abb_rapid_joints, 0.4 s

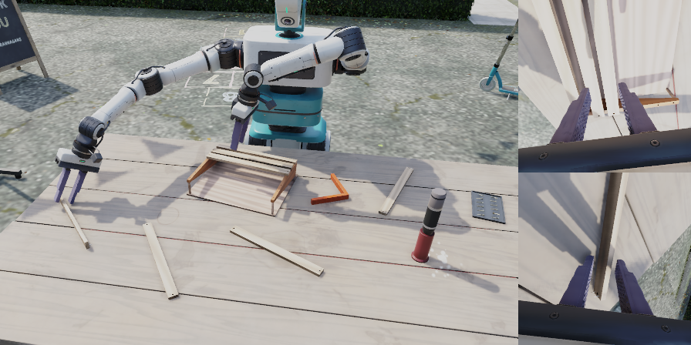R joints 71 57 -76 44 -116 55 129, 609 -674 27, 38 -37 -85, 61 -59 53, 35. L joints 119 -4 -111 91 -55 56 160, 355 -142 144, -5 -24 -97, 98 -21 0, 44. Torso joints 287. Base. Camera 1597 128 875, -82 -13 -56, -16 99 0
T_ROB_R: MoveAbsJ [70.9,56.5,-76.0,43.8,-115.6,54.6,128.7], vmax, fine, tool0;
T_ROB_R: g_MoveTo 34.6;
T_ROB_L: MoveAbsJ [118.9,-4.3,-111.1,91.5,-54.7,55.5,159.8], vmax, fine, tool0;
T_ROB_L: g_MoveTo 44.2;
Set_torso [286.9];
Set_base [0.0,0.0,0.0];

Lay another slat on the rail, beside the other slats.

T_ROB_R: MoveAbsJ [70.9,56.1,-75.9,43.0,-115.5,54.4,128.3], vmax, fine, tool0;
T_ROB_L: MoveAbsJ [118.9,-4.2,-111.1,91.5,-54.7,55.5,159.8], vmax, fine, tool0;
